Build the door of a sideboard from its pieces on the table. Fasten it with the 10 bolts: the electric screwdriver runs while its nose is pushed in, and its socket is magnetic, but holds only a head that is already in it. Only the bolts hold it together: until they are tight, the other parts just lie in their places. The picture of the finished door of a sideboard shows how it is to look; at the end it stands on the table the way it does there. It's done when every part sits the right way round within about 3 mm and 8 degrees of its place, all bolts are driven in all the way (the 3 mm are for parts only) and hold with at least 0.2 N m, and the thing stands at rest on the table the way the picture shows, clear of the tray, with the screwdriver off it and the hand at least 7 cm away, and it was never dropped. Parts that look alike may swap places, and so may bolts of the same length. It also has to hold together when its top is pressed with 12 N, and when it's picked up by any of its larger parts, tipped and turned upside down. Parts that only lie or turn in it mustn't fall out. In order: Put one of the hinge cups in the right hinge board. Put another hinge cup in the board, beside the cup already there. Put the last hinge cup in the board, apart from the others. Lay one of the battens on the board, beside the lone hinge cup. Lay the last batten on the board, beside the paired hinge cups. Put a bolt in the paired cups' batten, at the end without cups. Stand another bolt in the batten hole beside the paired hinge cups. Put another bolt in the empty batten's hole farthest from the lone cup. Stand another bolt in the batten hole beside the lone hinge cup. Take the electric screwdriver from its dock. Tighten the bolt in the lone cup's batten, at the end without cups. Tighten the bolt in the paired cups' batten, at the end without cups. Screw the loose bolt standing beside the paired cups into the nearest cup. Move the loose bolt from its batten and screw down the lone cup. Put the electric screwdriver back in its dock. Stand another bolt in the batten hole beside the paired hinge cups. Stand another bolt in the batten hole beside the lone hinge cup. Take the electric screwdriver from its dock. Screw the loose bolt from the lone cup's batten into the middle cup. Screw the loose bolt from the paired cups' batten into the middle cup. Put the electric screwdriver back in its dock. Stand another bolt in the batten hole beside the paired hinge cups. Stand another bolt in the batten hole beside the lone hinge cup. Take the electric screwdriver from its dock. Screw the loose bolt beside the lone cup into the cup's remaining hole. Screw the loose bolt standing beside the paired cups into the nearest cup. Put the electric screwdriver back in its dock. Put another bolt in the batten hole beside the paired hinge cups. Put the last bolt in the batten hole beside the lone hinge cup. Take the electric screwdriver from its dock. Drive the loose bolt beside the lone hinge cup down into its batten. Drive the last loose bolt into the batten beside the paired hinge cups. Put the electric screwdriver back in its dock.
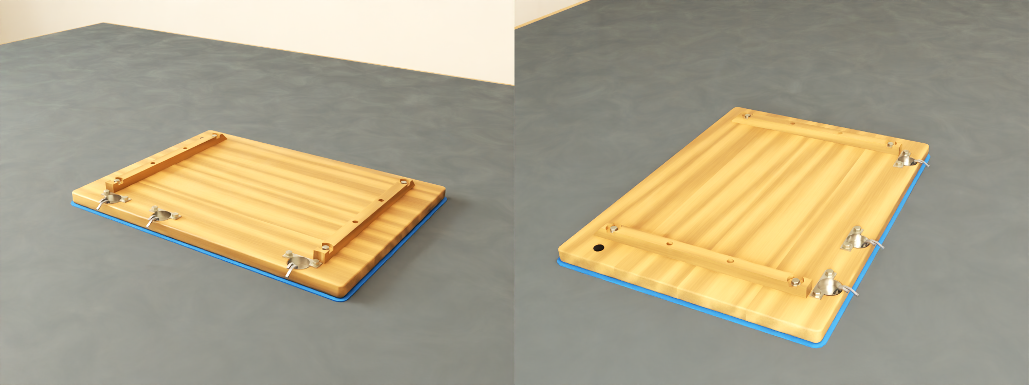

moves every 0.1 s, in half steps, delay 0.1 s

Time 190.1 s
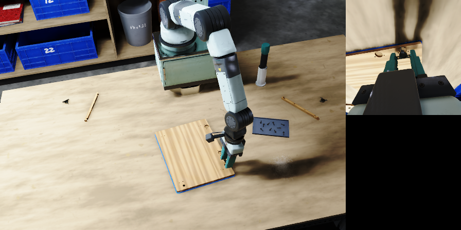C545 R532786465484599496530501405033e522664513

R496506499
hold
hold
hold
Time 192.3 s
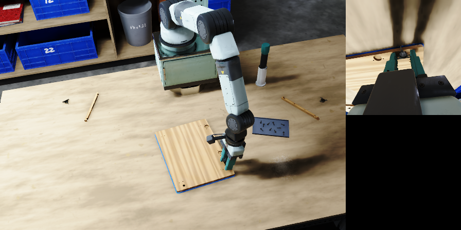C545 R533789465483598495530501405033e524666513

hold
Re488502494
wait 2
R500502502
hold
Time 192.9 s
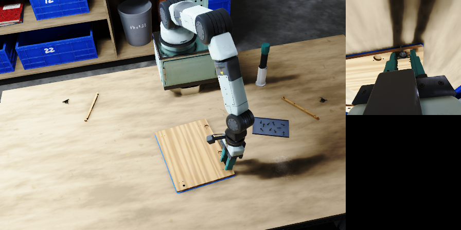C545 R533789465483598495530501405033e523666513

R500502502503500495500
R500502502504500491500
R500502500505500485500
R500502500506500482500
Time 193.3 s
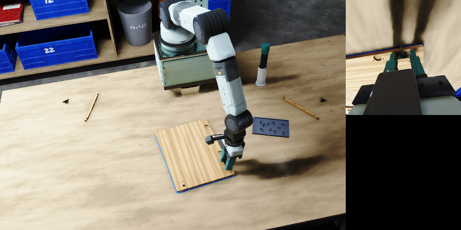C545 R533789465486599496530500405033e520665512

R500502500506500482500
R500502500506500480500
R500502500508500480500
R498502500506500482500
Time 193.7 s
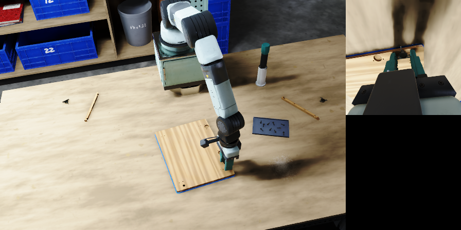C545 R533789465500600500530500405033e509665509

R498502500503500487500
R498504500502500491500
R500504500500500502500
R500506500498500511500
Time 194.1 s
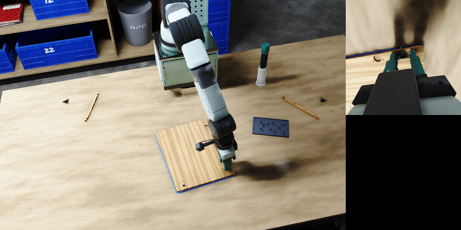C545 R533789465510599503530500405033e500667507

R500504500497500513500
R498502500496500511500
hold
hold
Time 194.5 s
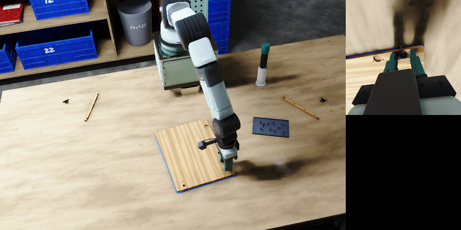C545 R533789465503600501530500405033e507666508

R498502500
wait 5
Re486506495
hold
hold
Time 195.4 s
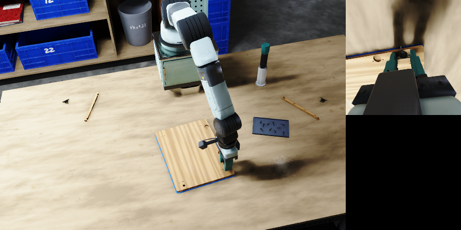C545 R533789465502600501530500405033e507666508

R500500500
R500498500
hold
R500498500500500500514
R500498500500500500506
hold
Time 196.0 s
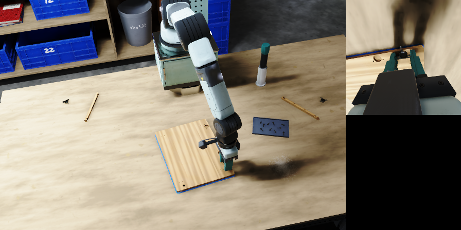C545 R533789465502600501530500405033e506666508

hold
hold
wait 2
R500498500
hold
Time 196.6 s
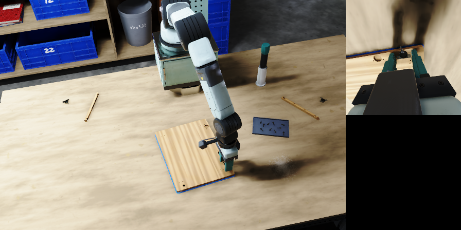C545 R533789465502600501530500405039e506666508

R500498500500500502500
R502496500499500502500
R502494500499500502500
R500494500
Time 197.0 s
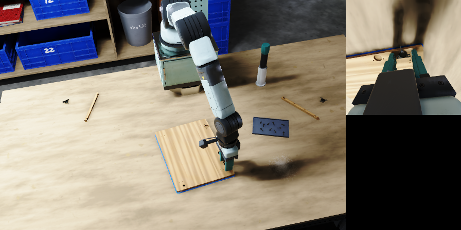C545 R533788465501600500530500405039e506666508

hold
hold
R502500500500500500480
hold
R500500500
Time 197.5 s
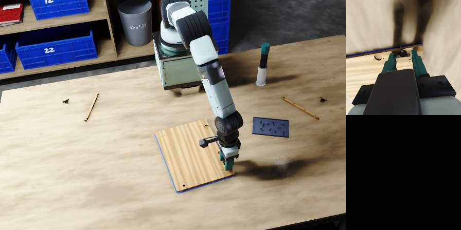C545 R533788465500600500530500405038e507665508

hold
hold
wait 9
R500504500
R500506500
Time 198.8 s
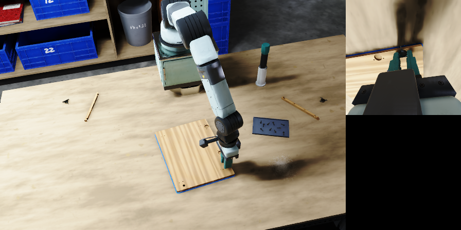C545 R533788465500600500530500405019e507665508

R500508500
R500506500
hold
R500502500
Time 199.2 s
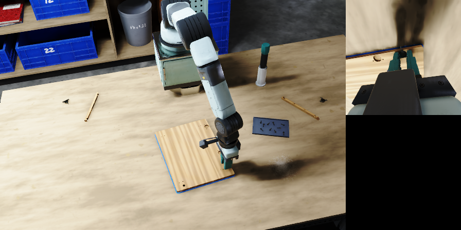C545 R533789465500600500530500405019e507666508

R500502500
R500502500
hold
R500504500
R500502500
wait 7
Re493502497
hold
R500504500
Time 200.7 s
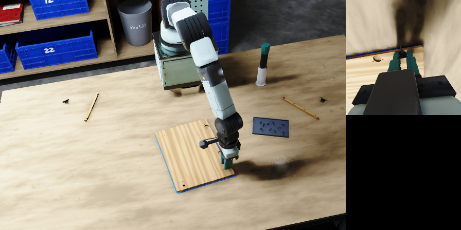C545 R533789465500600500530500405018e506666508

R500506500
R500508502
R500510502
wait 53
R500504500
R500490500
R510474506
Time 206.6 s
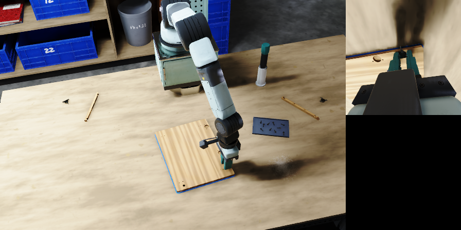C545 R533789465500600500530500405018e506666508

R525462519
R547460534
R565462550
R577468558500502500500
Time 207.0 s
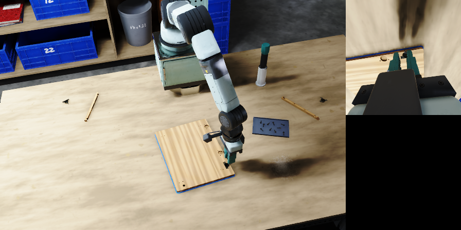C545 R538783469500600500530500405019e509660511

R584474560
R586480560500502500527
R584484560
R584486560
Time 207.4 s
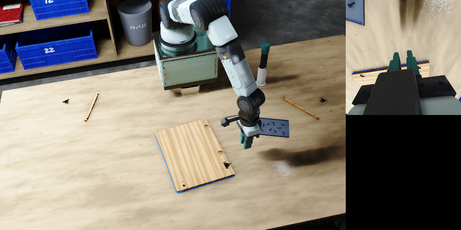C545 R555777481500600500529500404019e521654518

R586490562
R586492562
R586492562
R587490564
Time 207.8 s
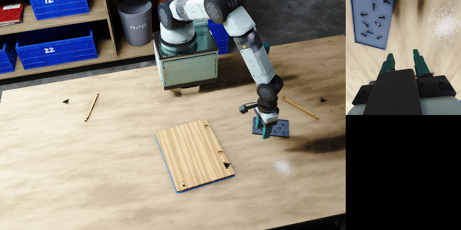C545 R573775494500600500528500404046e533652525

R584492560500502500500
R586492562
R589494565
R591494565
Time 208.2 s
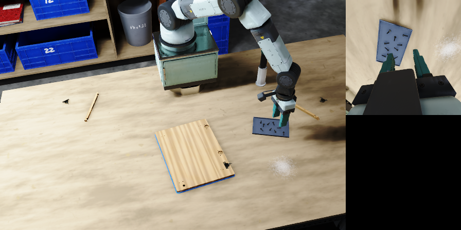C545 R591773507500600500528500404046e545652533

R591496563
R591496565
R591498565502502500500
R591500563
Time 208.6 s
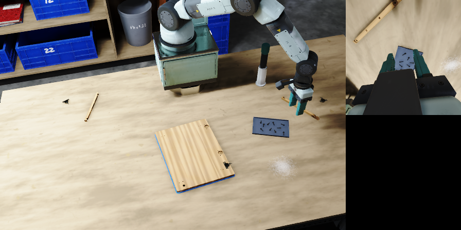C545 R610772520500600500528500404046e556657542

R588502559
R584502558
R586502560
R586504560
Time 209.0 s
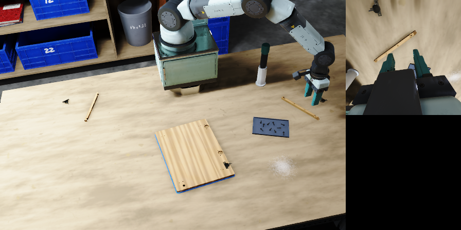C545 R629772533500600500527501404046e566665551

R583508556500502500500
R574508551
R566510546
R554514537
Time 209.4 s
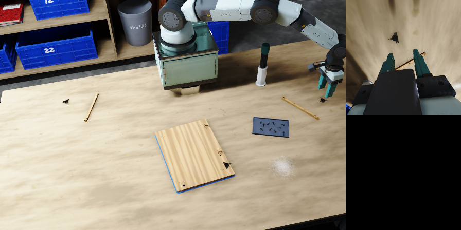C545 R646773545499600501526501403046e575679560

R542518529
R527520520
R512516509
R505512505
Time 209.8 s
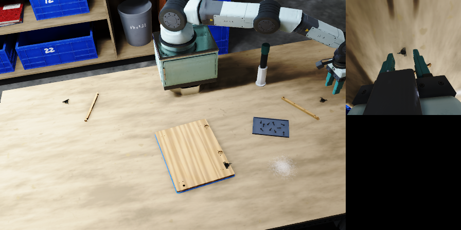C545 R655776551499600500526501403046e579694567

hold
hold
hold
hold
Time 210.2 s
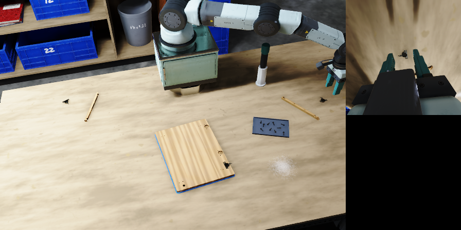C545 R656778552500600500526501403046e579696567

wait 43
R498498500500498500500
R498496500500494500500
R498496499500484500500
R496500499500472500500
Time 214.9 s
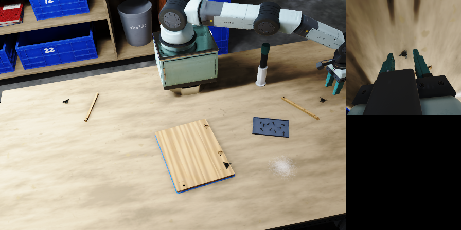C545 R656777552500600500529500404046e579695567

R493504497500460500500
R494508499500450500500
R494510499500442500500
R492512500500438500500
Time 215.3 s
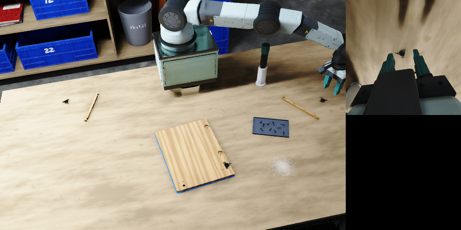C545 R654779552500600500557501418046e579693566

R489512498500438500500
R489512498500438500500
R491512498500438500500
R491514498500438498500
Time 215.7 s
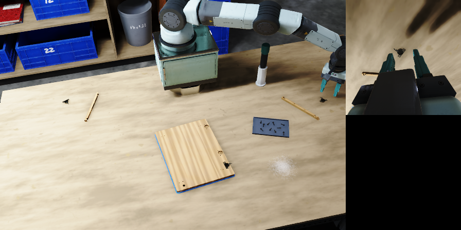C545 R652781551499600500590501456046e578692563

R489516498500438498500
R489514498500442500500
R492514500500446500500
R491516498500452500500
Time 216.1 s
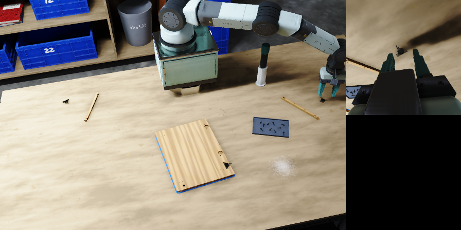C545 R650784551500600500600500493046e577691561

R494512499500462500500
R496510499500470500500
R496508501500480500500
R496510499500490500500
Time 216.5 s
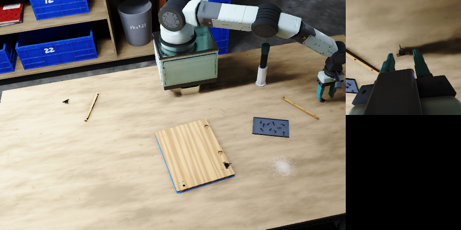C545 R649787551500600500598500520046e576692559

R498508500
R498504500
hold
hold
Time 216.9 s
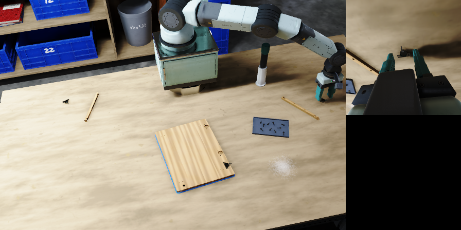C545 R648788551500600500598500522046e576692559

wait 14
R500502498
R501506498
R501512496
R501516496
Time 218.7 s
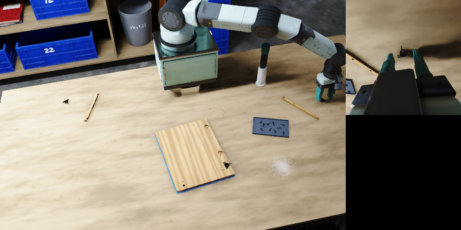C545 R649789550500600500598500522046e576693559

R501518494500498500500
R501514496
R501508498
hold
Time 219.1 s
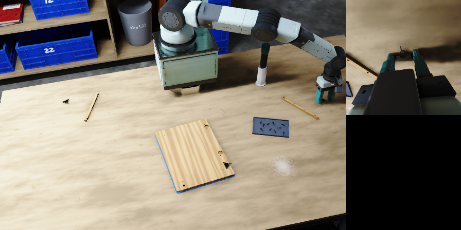C545 R649792549500600500597500523046e577697559

hold
R502500500500500500460
R500500498500500500460
R500500500500500500460
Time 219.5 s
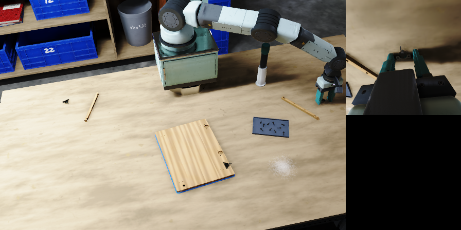C545 R649792549500600500597500523037e577697559

R500498500500500500490
R500500500500500500490
R500500500500500500490
hold
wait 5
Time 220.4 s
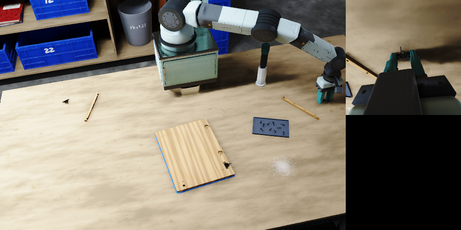C545 R649792549500600500597500523033e577697559

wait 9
R500496500
R500488500
R495476497
R481464490500504500500
R463456476500512500500
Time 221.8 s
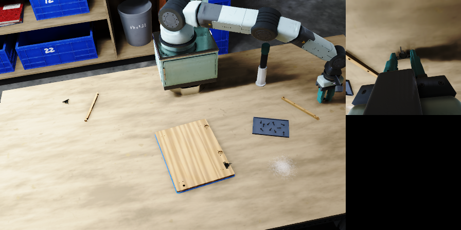C545 R649790549500600500597500523033e576694558

R442458462500522502500
R423466452500532502500
R416474448500536502500
R412478449500536502500
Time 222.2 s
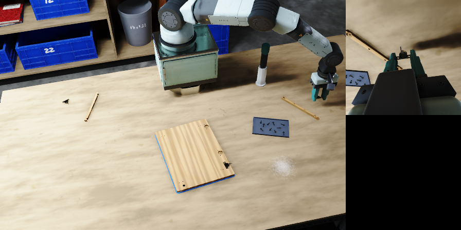C545 R637781542500600500600500508033e570677550

R410480447499536502500
R410482447499536502500
R407484446499536502500
R408484450500534502500
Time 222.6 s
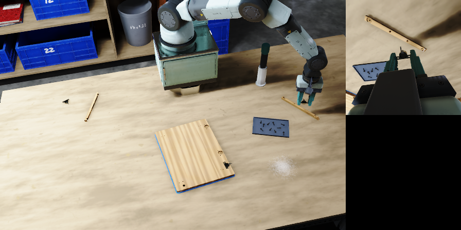C545 R618777531499600499598501481033e560663543

R407484446500534502500
R410486447499534502500
R410490447499536502500
R408494450499534502500
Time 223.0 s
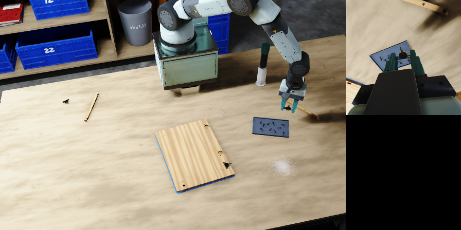C545 R599774520498600499590502457033e550653538

R408496448499534502500
R405494446498534500500
R405494444498534500500
R407496446499534502500
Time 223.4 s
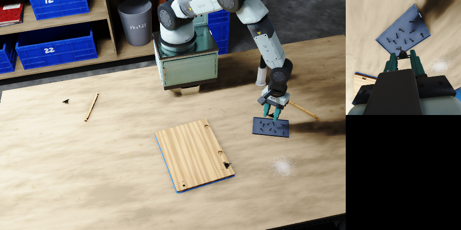C545 R579773509497600499576502436033e540647534

R410498447500534502500
R408500450498534500500
R406502448498534500500
R408504448498534500500
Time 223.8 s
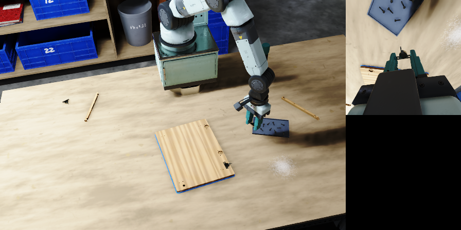C545 R560772498496600499558502419033e530645529

R412508449498532500500
R421512451498528500500
R432514456499524502500
R443516466499518502500
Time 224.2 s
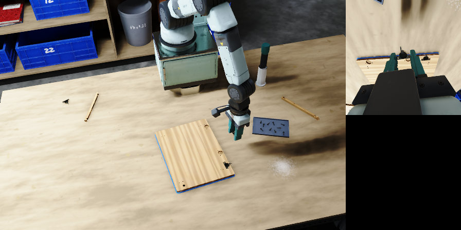C545 R541774487495600499538501407033e520645523

R457518475
R469516481
R483516490
R493512497
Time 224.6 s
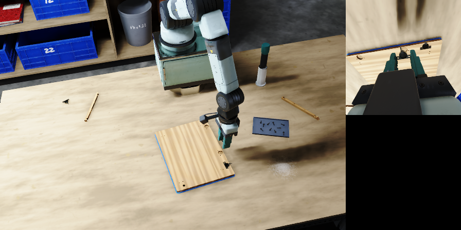C545 R531777482494600499530500405033e515648519

hold
hold
R500500500
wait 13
R500502500
R498506499
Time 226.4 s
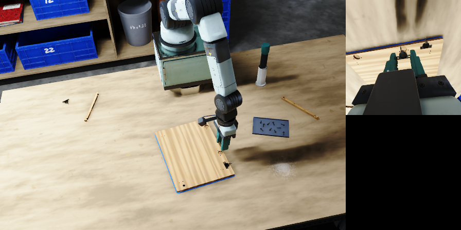C545 R530779481494600498530500405033e515649519

R496512499499500504500
R491524498496500509500
R491532496494500512500
R488532494496500511500
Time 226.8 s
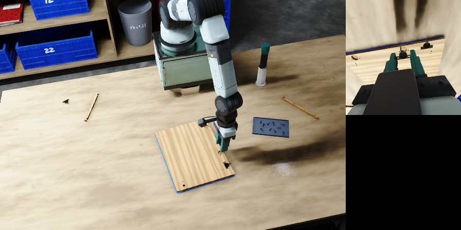C545 R530782481491600497530500405033e518651518

R491528496496500509500
R493518497497500507500
R496512499499500504500
hold
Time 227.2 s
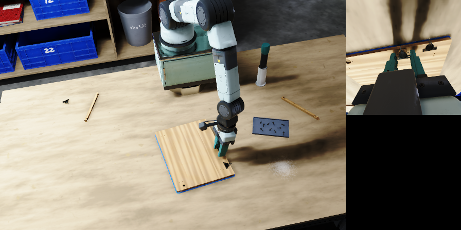C545 R528787480485599495530500405033e524656518

hold
hold
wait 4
R500502502
R500504502
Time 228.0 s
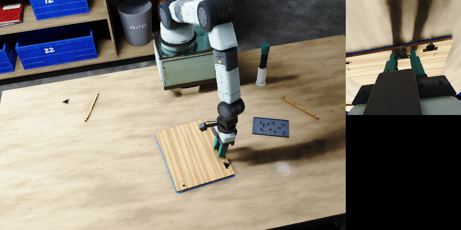C545 R527788480484599495530500405033e525657518

hold
R500504500
hold
R502502501
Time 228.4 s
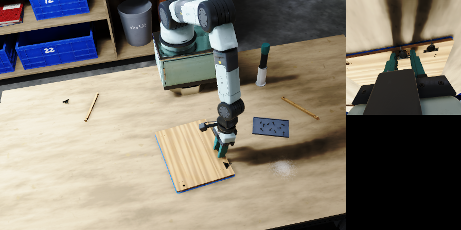C545 R527789480484599495530500405033e525657518

R504502501
hold
R502504501
hold
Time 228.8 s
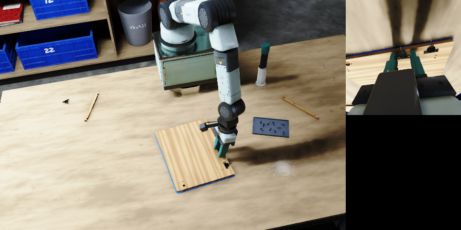C545 R528789480484599495530500405033e526658518

R502502501
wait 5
Re491502496
hold
hold
